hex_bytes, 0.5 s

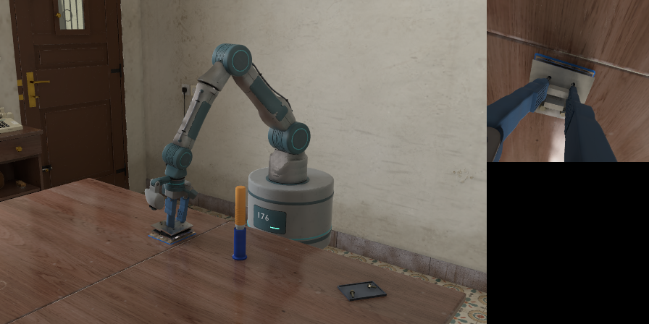R -238 691 1691, -11 99 8, -64 -1 -77, 34. Base. Camera 1505, 0 27 96, 100 -1 0

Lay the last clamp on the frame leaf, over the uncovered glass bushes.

7E880080E7FF8FC80BFFF800800800
